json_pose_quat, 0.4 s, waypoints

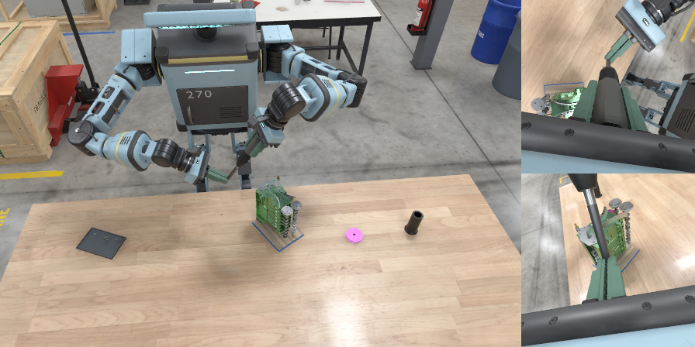R 457 28 257, 15 85 -50, 98 -18 -1, 2. L 474 121 402, -9 -49 -87, -93 -28 25, 31. Base. Camera 1338 77 1191, -69 6 -72, 9 100 0
{"right": {"position": [0.457, 0.028, 0.257], "rotation": [0.323, -0.665, -0.555, -0.381], "gripper": 0.002}, "left": {"position": [0.474, 0.121, 0.402], "rotation": [0.233, 0.792, -0.554, 0.107], "gripper": 0.031}, "base": [0.000, 0.000, 0.000]}

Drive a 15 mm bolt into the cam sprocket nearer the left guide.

{"right": {"position": [0.457, 0.029, 0.257], "rotation": [0.325, -0.664, -0.554, -0.383], "gripper": 0.015}, "left": {"position": [0.474, 0.120, 0.402], "rotation": [0.235, 0.791, -0.554, 0.109], "gripper": 0.000}}
